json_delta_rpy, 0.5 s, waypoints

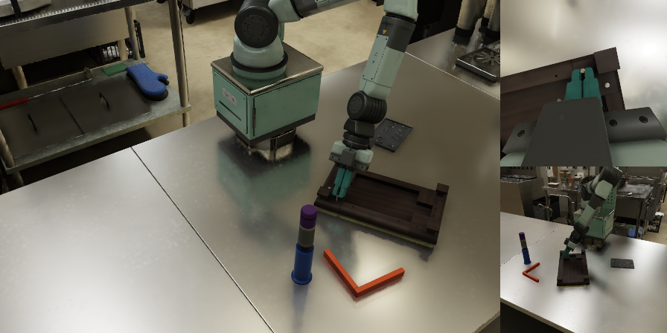R 379 -37 54, 22 -46 -86, -89 -45 1, 6. Camera 972 -709 882, -63 42 -65, 56 83 0

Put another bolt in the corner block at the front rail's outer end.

{"arm": {"position": {"x": 0.3, "y": 0.1, "z": -2.4}, "rotation": {"roll": 0.0, "pitch": 0.0, "yaw": 0.6}, "grip": 0.00}}
